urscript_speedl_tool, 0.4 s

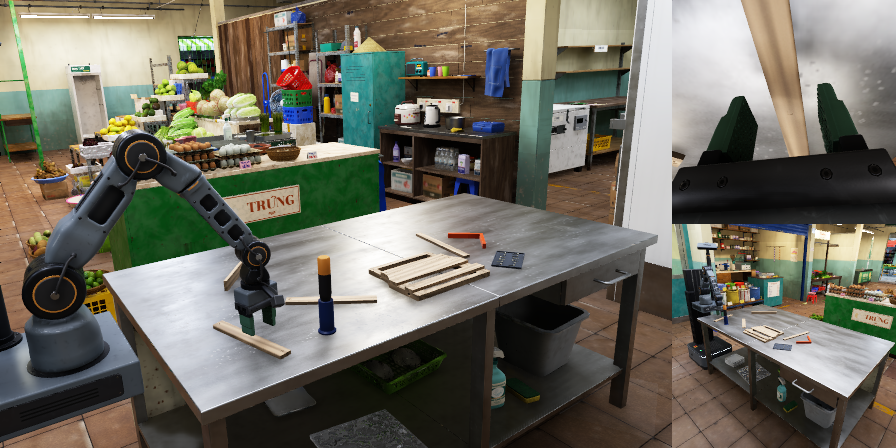R -215 596 1194, 0 100 0, -66 0 -75, 56. Base. Camera 1415, -1 28 96, 100 4 0

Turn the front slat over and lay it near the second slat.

speedl(in_tool([0.163, 0.003, -0.001, 0.00, 0.00, 0.00]), a=5)
rq_move(102)
set_base([0.000, 0.000, 0.000])
